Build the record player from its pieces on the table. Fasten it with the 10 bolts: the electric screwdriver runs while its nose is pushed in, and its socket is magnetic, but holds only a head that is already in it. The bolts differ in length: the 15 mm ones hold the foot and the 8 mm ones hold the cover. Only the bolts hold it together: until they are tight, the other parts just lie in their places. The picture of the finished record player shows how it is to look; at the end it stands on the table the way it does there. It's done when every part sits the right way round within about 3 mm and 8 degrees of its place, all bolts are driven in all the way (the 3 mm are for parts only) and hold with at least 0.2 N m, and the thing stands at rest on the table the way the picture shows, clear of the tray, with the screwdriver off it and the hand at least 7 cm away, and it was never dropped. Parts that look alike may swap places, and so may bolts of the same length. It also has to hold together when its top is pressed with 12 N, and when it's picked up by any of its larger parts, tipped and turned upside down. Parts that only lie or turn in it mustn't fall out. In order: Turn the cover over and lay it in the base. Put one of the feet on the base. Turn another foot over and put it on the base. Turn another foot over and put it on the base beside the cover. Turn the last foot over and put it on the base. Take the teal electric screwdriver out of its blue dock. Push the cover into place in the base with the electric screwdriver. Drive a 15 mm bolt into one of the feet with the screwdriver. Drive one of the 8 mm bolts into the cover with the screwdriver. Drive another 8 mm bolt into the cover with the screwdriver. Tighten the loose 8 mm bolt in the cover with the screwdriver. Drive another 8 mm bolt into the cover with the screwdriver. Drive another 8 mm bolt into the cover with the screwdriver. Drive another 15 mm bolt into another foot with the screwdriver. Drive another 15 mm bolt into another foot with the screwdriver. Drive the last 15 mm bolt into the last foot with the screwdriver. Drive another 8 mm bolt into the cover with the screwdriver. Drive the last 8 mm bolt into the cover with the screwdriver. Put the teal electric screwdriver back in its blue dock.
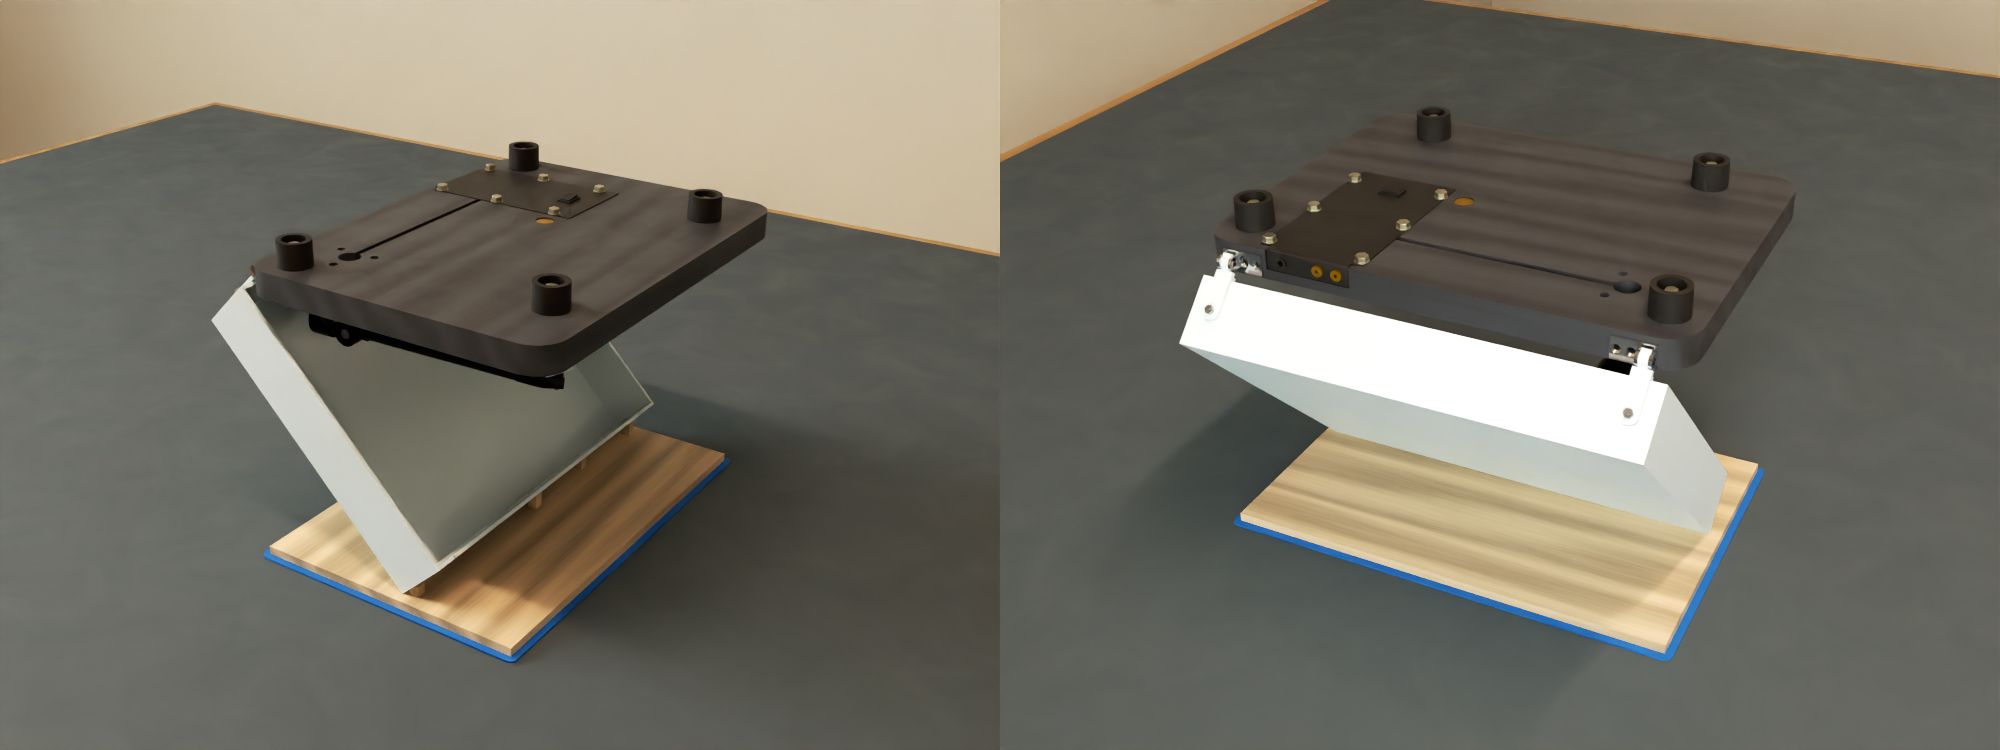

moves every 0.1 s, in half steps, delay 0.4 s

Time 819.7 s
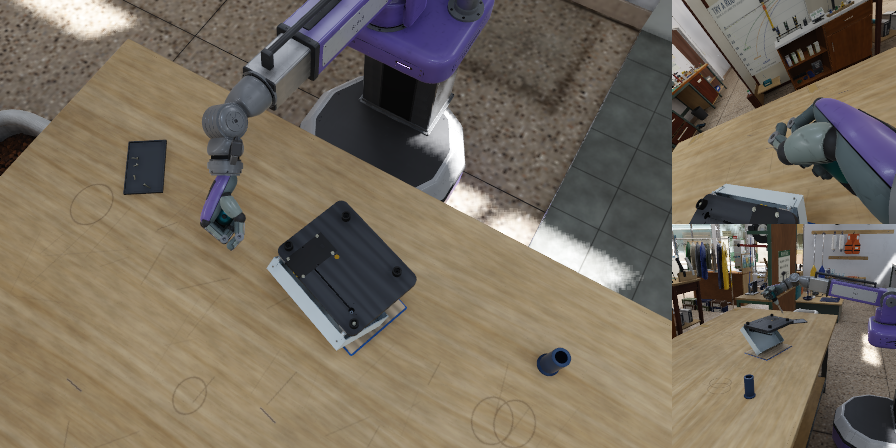C567 R453757349559547434422511439000t534566601i518532574m506529574r492526568l481527569e458737422

R595454478480484503500r500500496
R602458478481484499500
R600460480483486496500
R603462484482488492500
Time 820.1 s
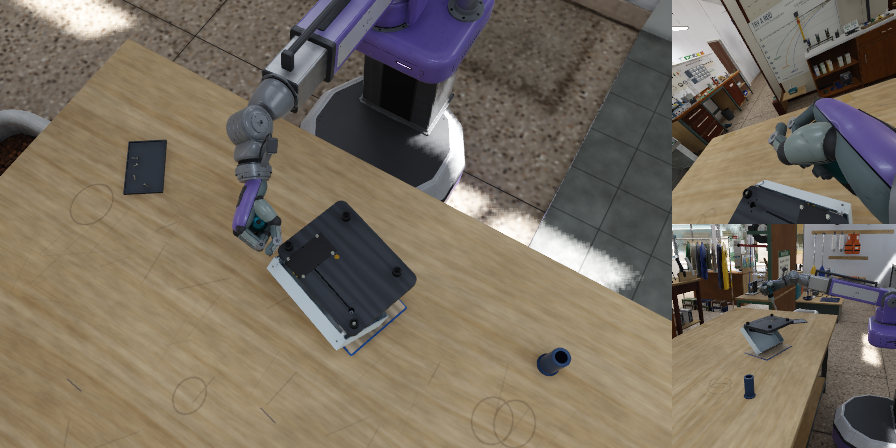C567 R471746342565543437431498428000t534565602i518532574m506529574r491526568l481527569e469733417

R604464488482490488500
R607468491486490485500t498502499
R606474495487490481500
R603482498489492480500
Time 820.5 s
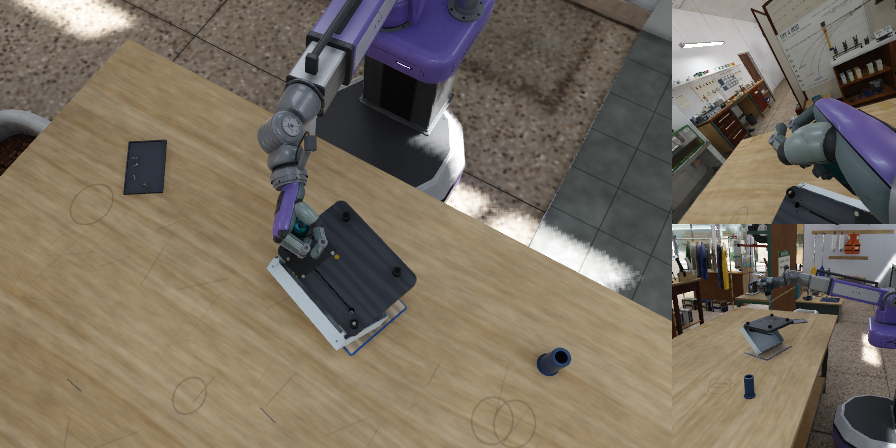C567 R491738337571534439439488422000t534565602i518532574m506529574r491526568l480527569e481732413

R599488499492492477500r500501496
R585496501495494479500
R567500503496494483500
R549506506497496486500
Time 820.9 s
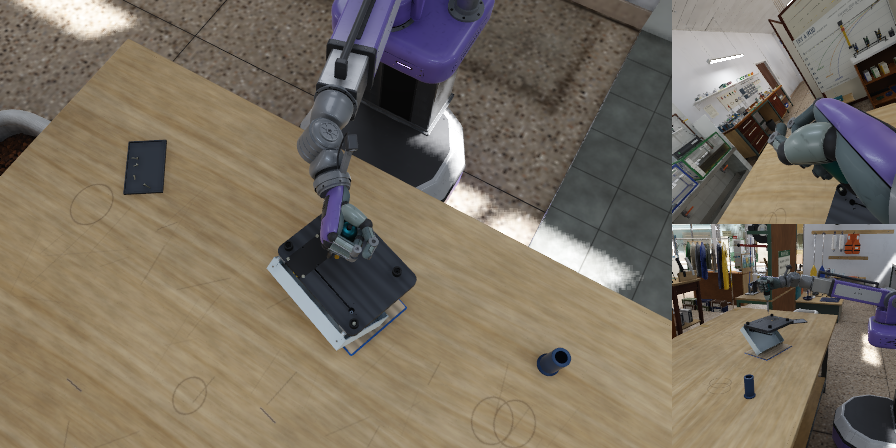C567 R513731334578521441443486419000t534565602i518532574m506529574r491526568l480527569e495733411

R534508506498496490500
R520508505
R507506504
R501504504
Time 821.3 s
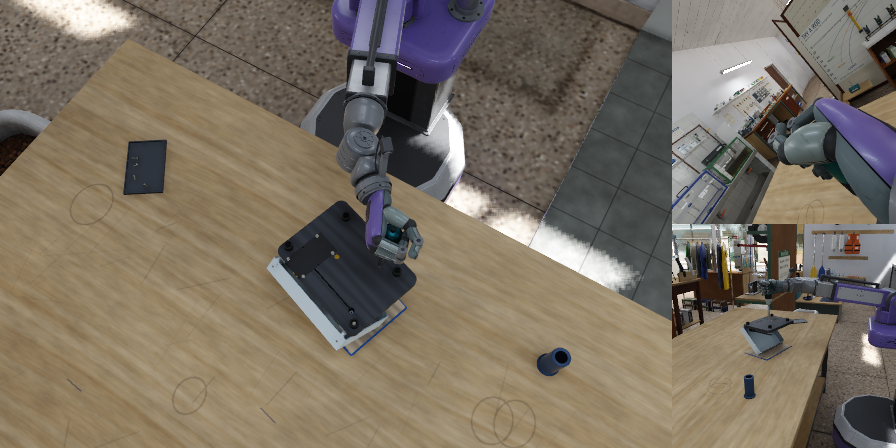C567 R531730334582506443444490418000t534565602i518532574m506529574r492526568l481527569e508737410

Rt499502499
hold
hold
Rt499501500
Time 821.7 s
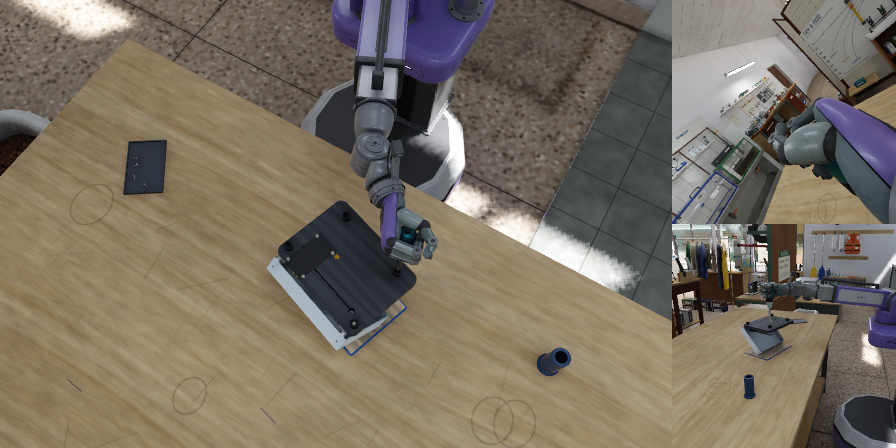C567 R536732334583501445445491417000t534565602i518532574m506529574r492526568l481527569e512740410

Rt499500500l502500483
hold
Rt499500500
hold
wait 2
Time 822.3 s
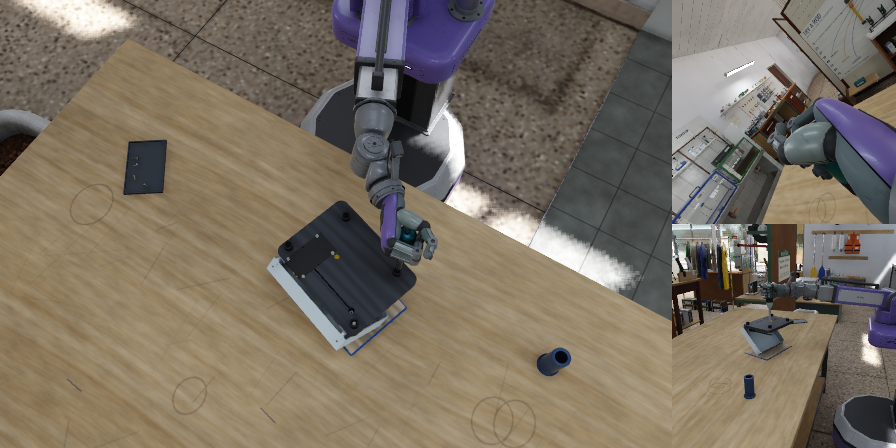C567 R536732334583501445445491417000t535565602i518532574m506529574r492526568l480527569e512740410

hold
Rr500500496
hold
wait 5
Rl502499483
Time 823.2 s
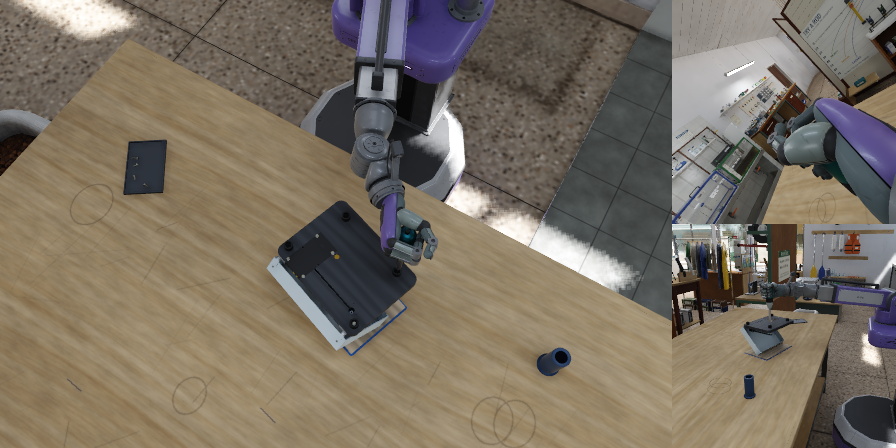C567 R536732334583501445445491417000t535564602i518532574m506529574r492526568l480527569e512740410

hold
R499498502
R499500502
R497500503r501500497
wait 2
R500500502l502500483
R500502502t499501499r500500496
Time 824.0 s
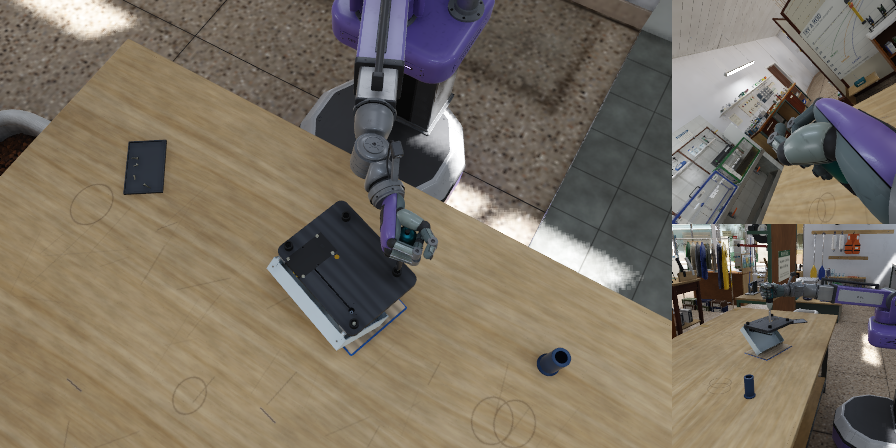C567 R536733334583501445445491417000t535564602i518532574m506529574r492526568l480527569e512741410

R499504502
R497504503t499502499r499500496
R499504502502500500500
R499502502t499501500
R499502504
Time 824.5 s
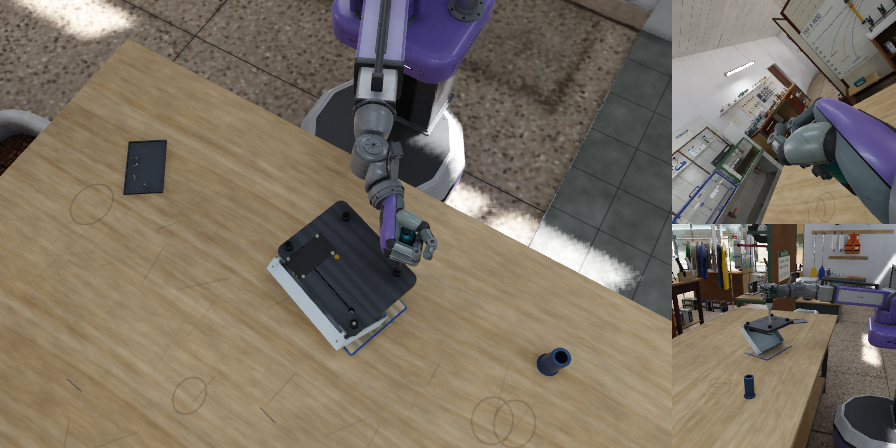C567 R536733334583501445445491417000t535564602i518532574m506529574r492526568l481527569e512741410

R499502504
hold
R499498502500500500500
hold
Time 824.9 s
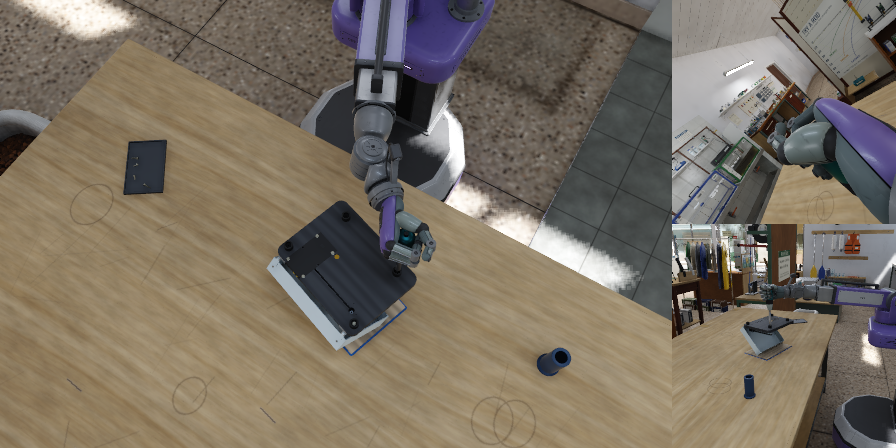C567 R536735334583501445445492417000t535565602i518532574m506529574r492526568l480527569e512742410

hold
hold
hold
Rt498501499
